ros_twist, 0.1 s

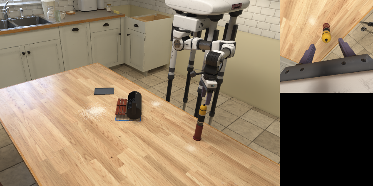R 598 468 268, 0 0 -100, -65 -76 0, 70. Base. Camera 1571 998 891, -60 -63 -50, -74 67 4

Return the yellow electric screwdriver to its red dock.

finished: true
